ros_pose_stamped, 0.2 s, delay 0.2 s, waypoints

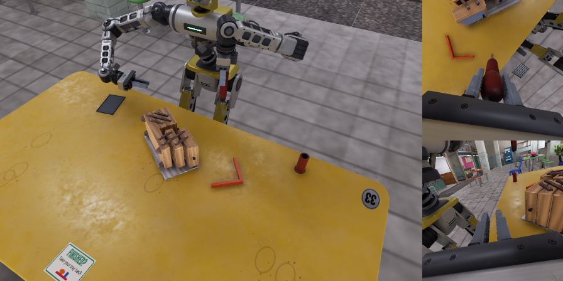R 326 -163 161, -26 96 -11, 97 26 0, 14. L 365 272 358, 2 -2 -100, -94 -34 -1, 34. Base. Camera 1209 666 1008, -60 -32 -73, -47 88 0
right_pose: {position: {x: 0.3259, y: -0.1629, z: 0.1608}, orientation: {x: -0.454, y: -0.592, z: -0.403, w: 0.530}}
right_gripper: {position: 0.0138}
left_pose: {position: {x: 0.3653, y: 0.2716, z: 0.3584}, orientation: {x: 0.819, y: -0.574, z: 0.014, w: 0.006}}
left_gripper: {position: 0.0343}
base: {forward: 0.0000, left: 0.0000, turn_left: 0.000}

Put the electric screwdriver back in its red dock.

right_pose: {position: {x: 0.3259, y: -0.1630, z: 0.1611}, orientation: {x: -0.455, y: -0.593, z: -0.402, w: 0.528}}
left_pose: {position: {x: 0.3590, y: 0.3687, z: 0.3542}, orientation: {x: 0.819, y: -0.574, z: 0.015, w: 0.004}}
left_gripper: {position: 0.0003}
base: {forward: 0.0001, left: 0.0000, turn_left: 0.000}
